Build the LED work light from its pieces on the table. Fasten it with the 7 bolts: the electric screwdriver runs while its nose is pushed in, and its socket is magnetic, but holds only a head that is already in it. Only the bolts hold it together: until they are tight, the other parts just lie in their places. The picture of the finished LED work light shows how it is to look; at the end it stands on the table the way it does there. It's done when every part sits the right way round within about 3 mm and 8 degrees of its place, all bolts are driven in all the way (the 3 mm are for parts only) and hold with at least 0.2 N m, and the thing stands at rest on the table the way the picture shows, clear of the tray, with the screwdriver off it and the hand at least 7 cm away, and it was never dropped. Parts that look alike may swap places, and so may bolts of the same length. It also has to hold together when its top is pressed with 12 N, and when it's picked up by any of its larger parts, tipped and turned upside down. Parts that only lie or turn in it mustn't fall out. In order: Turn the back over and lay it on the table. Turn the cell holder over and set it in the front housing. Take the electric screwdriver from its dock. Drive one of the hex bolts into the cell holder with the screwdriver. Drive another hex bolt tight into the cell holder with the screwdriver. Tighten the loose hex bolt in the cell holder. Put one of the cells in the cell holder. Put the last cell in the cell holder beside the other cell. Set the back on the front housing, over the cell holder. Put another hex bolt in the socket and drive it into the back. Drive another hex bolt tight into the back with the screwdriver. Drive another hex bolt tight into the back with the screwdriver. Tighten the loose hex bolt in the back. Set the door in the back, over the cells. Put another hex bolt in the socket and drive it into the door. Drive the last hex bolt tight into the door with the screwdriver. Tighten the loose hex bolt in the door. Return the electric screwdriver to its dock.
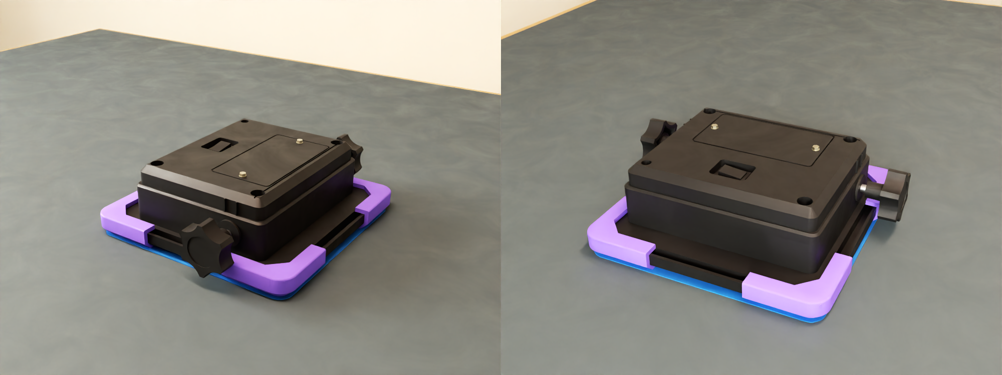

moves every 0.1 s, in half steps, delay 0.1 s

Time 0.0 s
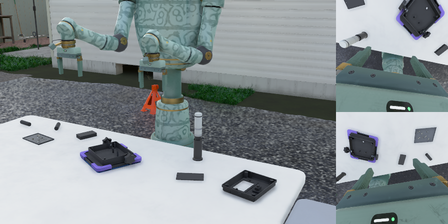C517 R381591708500600500413500550110e433559752 L479603685500600500413500550110e538571720

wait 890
R502500498
R503500494500502498500e489502507
R505500493499504496500e480504511
R507502493501504496500e475504517
R509506495503504494500e473504518
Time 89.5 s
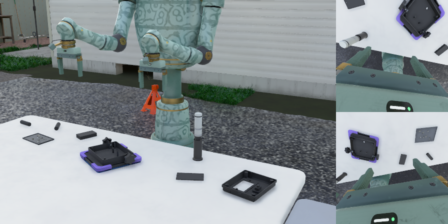C517 R381591707502600500414502551110e430560754 L479603685500600500413500550110e538571720

R508510499505504495500e469504522
R505516507508504499500e466506528
R495524523517502508500e467506532
R476532545529498524500e473508537
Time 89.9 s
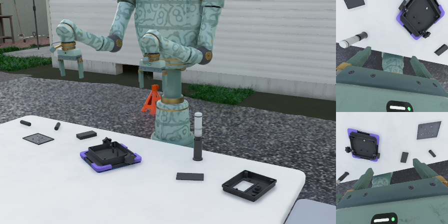C517 R382594708503600505416500554110e423561760 L479603685500600500413500550110e538571720

R448532566540488544500
R423518574550474563500e491516539
R410492568554464576500
R411462548555454584500e502518541
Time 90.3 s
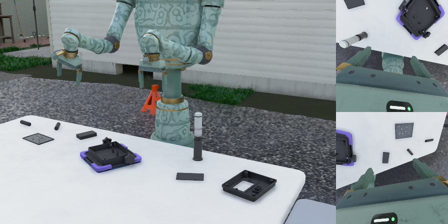C517 R370600721466588533419454536110e421564768 L479603685500600500413500550110e538571720

R422436522557446587500e511516540
R447418491558438589500e510516542
R478404455560430589500e508516546
R513400421560424589500e506514547
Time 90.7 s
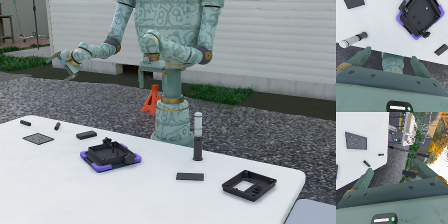C517 R356586723411533533460410481110e422567777 L479603685500600500413500550110e538571720

R547404391557418587500e496508544
R572410373555416582500e480500540
R582416364552420576500e462490529
R581424366553426570500
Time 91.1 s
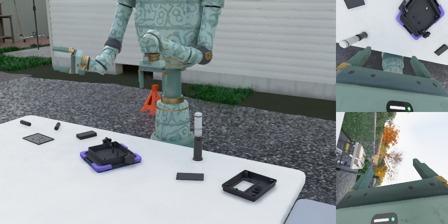C517 R366567700407471477537426444110e419567784 L479603685500600500413500550110e538571720

R578432372557432569500e432470513
R579446384559440569500
R581466400561444571500
R578484420561450573500
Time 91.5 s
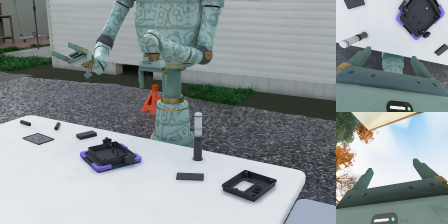C517 R383555675449456426586479453110e405560785 L479603685500600500413500550110e538570720

R569500439560454575500
R558510458560458579500
R544520476557462581500
R529528496555462580500
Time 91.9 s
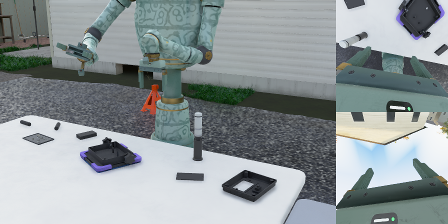C517 R396556663495479402589544487110e390549787 L479603685500600500413500550110e538570720

R514538516554464578500
R503546535552464576500e443426516
R505554549550462574500
R518560561549458571500
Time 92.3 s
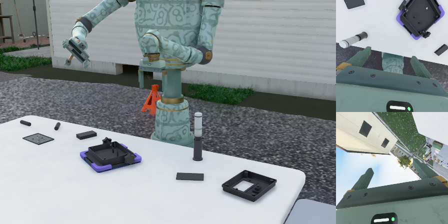C517 R399566668520523405551581530110e379535790 L479603685500600500413500550110e538571720

R529566567545454569500e481464505
R541568570540446564500e488478498
R547566571536440558500e495492495
R542560575533438553500
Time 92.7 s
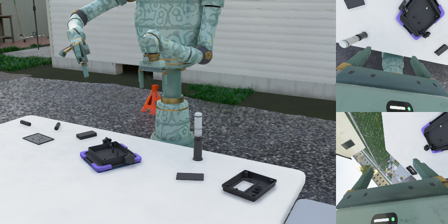C517 R405581682529562427494577563110e377531791 L479603685500600500413500550110e538571720

R534550577531438551500e501498492
R524542576528438548500
R516534573526440544500e503504494
R506526570525442540500
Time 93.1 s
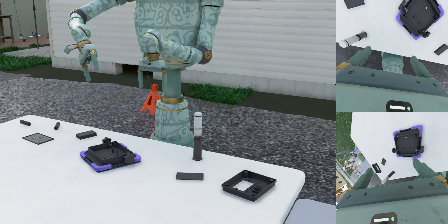C517 R411591698528585456442552563110e377530790 L479603685500600500413500550110e538570720

R501520565522444533500e501502494
R494514558520446531500
R493508553518450529500e501504494
R489504547517454527500
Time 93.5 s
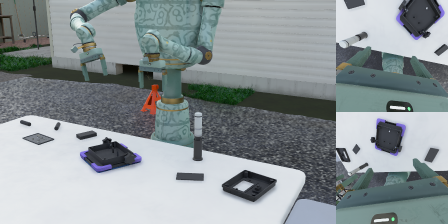C517 R410596712518596480412525539110e377530790 L478603685500600500413500550110e538571720

R489502539515458522500e503502494
R487498533514464518500
R488496525512468516500e503502494
R489498521510474514500
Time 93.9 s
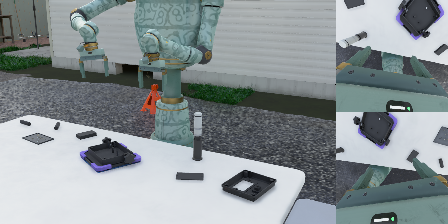C517 R407596720507600494401508514110e377530790 L479603685500600500413500550110e538570720

R492498517509480511500
R494498513507486507500
R497496506503490505500
R500498502
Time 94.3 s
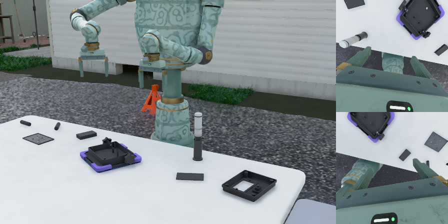C517 R406596723501600500400501501110e377530789 L479603685500600500413500550110e538570720

hold
hold
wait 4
L502498500
L509494495500508500500
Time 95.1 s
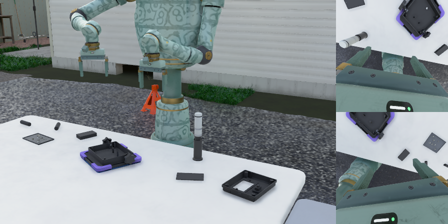C517 R406596723500600500400500499110e377530789 L479603685500600500413500550110e538570720

R500498500502500500500 L518490486500520500500
L532482474500534500500
L543476464500544500500e533498464
L546474460500550500500e553490439
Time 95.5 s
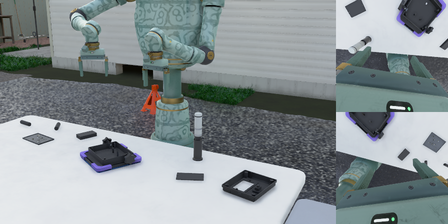C517 R405596723500600501400500499110e377530788 L485600680500600500427500568110e542570716

L543474464500548500500e563482422
L534478472500536500500e556478429
R500500502 L525486481500524500500e542478447
L511492491500514500500
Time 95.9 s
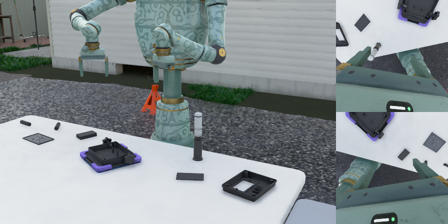C517 R406596723500600501400500499110e377530788 L492595674500600499448500586110e554566703

L504496499
hold
hold
hold
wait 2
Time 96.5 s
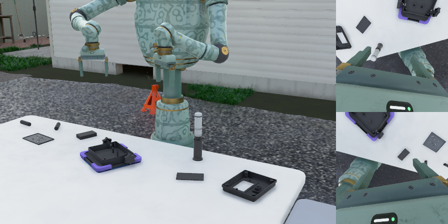C517 R405596723500600501400500499110e377530788 L493595673500600500450500587110e555566701

R500500500 L498504500e506496487
R500508500 L498514498e516494470
R500518500 L500522498e522496459
R502530500e500530500 L500530500e524504455
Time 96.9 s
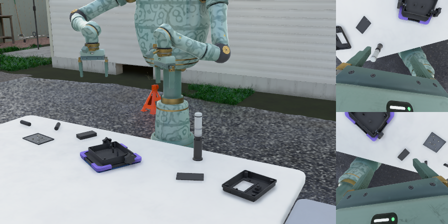C517 R405598723500600501400500499110e377532788 L492598673500600499450501587110e557565696

R500538500e498538500 L500538500e522512455
R500546502e496546499 L500546500502500500500e518520458
R500554502e496552499 L500554500e515528462
R500562500e496560497 L502562500e515538464
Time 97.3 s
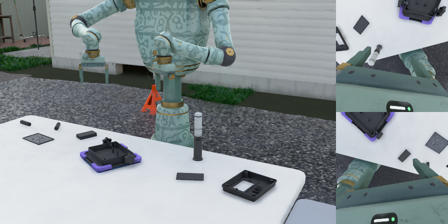C517 R405608723500600501400500499110e376541788 L492608673500600500450500587110e561569688

R502568500e494568497 L502568500e513546463
R502572500e490574497 L502572500e509556461
R500574500e484578496 L500572500e508566457
R500574502e479582493 L500574502e507576452
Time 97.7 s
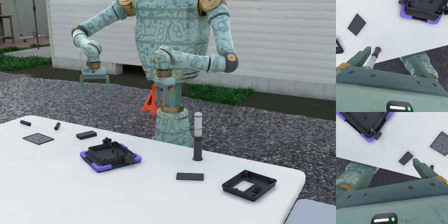C517 R406623723500600501400500499110e378554788 L492623673501600500450500587110e563575684

R500574500e475586492 L500574500e507584448
R500572500e469590492 L502572500e506590442
R500568500e463590491 L502568502e507594436
R500564502e457588490 L502564500e505596432
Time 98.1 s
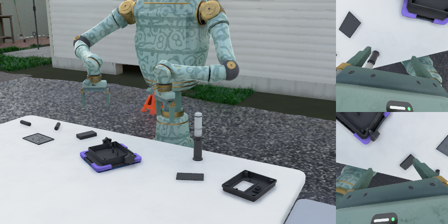C517 R406639723500600501400500499110e379568788 L492639673501600500450500587110e564584681

R500558502e453586487 L502558500e506594428
R500550502e449582487 L500548500e504592426
R500540502e447574487 L500538500e504586426
R500530500e447564487 L502530500e504576428
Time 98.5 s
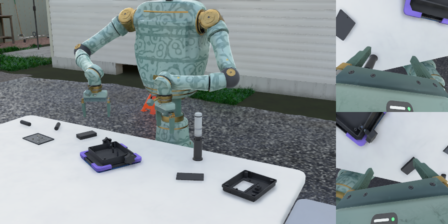C517 R406650723500600501400500499110e379578788 L492649673500600500450500587110e564591678

R500520500e451554487 L502522502e504562430
Re455540488 Le503546436
Re461528491 Le501534446
Re471520492 Le502526460
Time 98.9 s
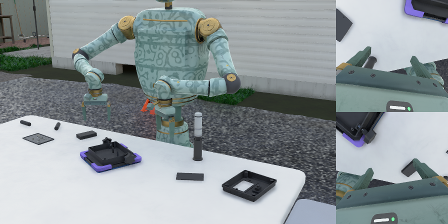C517 R406652723500600500400500499110e375583787 L492652673500600500450500587110e564595671

Re480512495 Le500520474
hold
hold
hold
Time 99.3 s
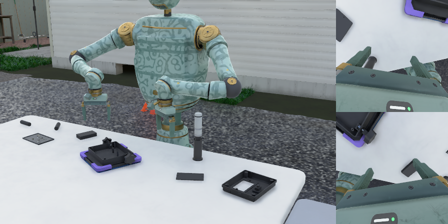C517 R405652723500600500400500499110e372584786 L492652673500600500450500587110e564598668

hold
L500502500
hold
hold
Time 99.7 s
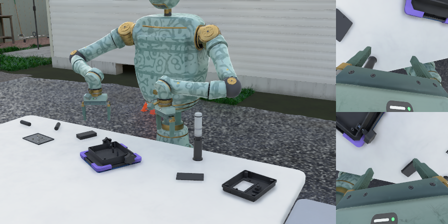C517 R405652723500600501400500499110e372584786 L492652673500600500450500587110e564598668

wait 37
L500498500
L500486500
L500468500
L500444502
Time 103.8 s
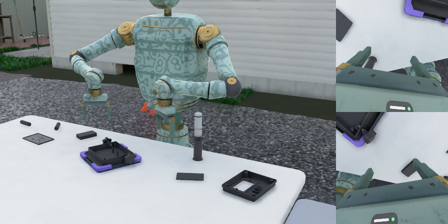C517 R405652723500600501400500499110e372585786 L492650673500600500450500587110e564596667

L499428504
L499414504
L500408502
L500412500
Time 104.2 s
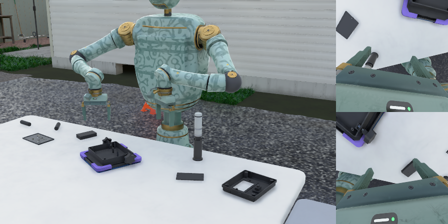C517 R405652723500600501400500499110e372585786 L492635674500600500450500587110e563586660

L500422500e489448474
L500440500
L502458502
L502476500
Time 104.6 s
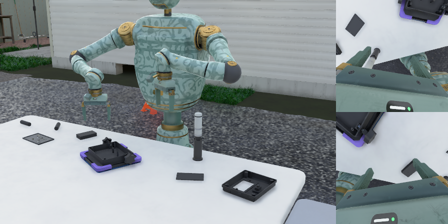C517 R405652723500600501400500499110e372585786 L492620674500600500450500587110e561577656

hold
hold
hold
L500500502
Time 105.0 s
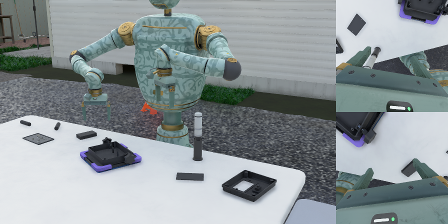C517 R405652723500600501400500499110e372585786 L492618674500600500450500587110e561576656

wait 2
B500501500
B501509500
B504523500
B506537500
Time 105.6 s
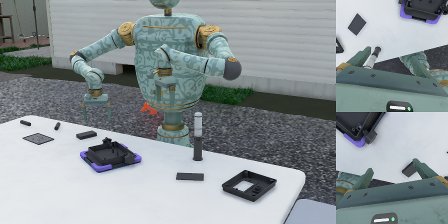C517 R408652721500600500400500499110e376585783 L494618672500600500450500587110e564576653

R507498495 B507546500
B507549500
B507545500
B506535500
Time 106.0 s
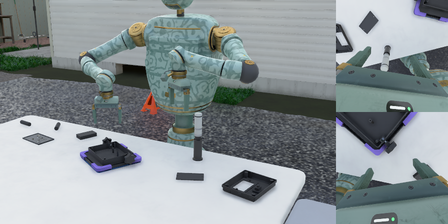C517 R425652708500600501400500499110e391585771 L511618659500600500450500587110e580576641

B504522500
hold
hold
hold
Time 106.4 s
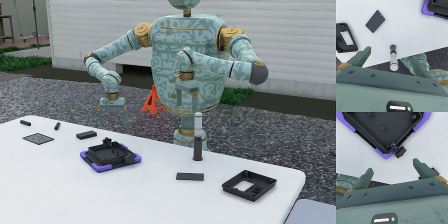C517 R428652705500600501400500499110e395585767 L515618655500600500450500587110e584576637

hold
hold
hold
hold
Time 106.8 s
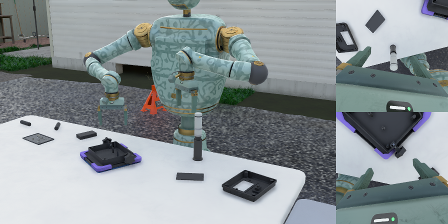C517 R429652705500600501400500499110e395585767 L515618655500600500450500587110e584576637

hold
hold
hold
hold
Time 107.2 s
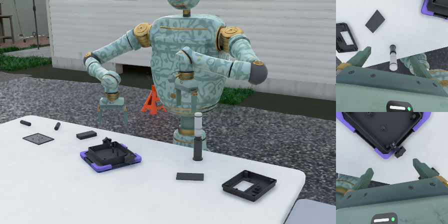C517 R428652705500600501400500499110e395585767 L515618655500600500450500587110e584576637

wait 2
L504502499
L514508488500498500500
L525518477500496500497
L541530463500494500500
